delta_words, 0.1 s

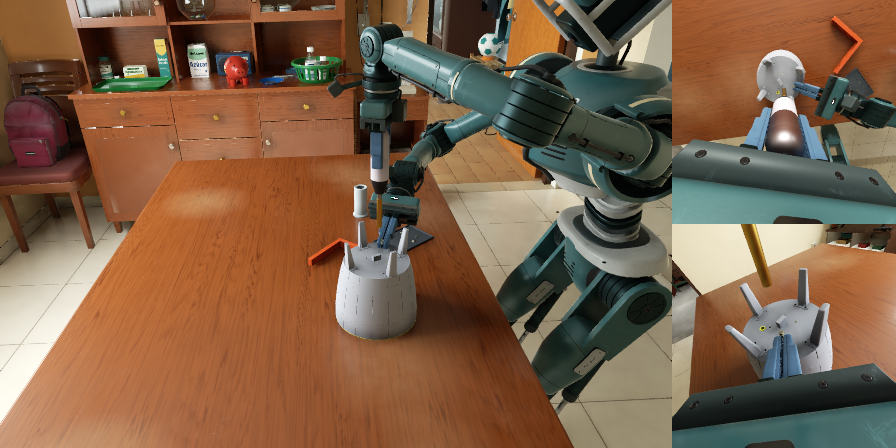R 89 561 938, -33 41 -85, -93 0 35, 2. L 76 350 898, 1 100 0, 35 0 94, 36. Base. Camera 716, -1 48 88, 100 3 0

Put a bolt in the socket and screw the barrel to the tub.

R down 3 tipaway 0 close 1 L right 5 down 24 away 18 close 36 B500500500
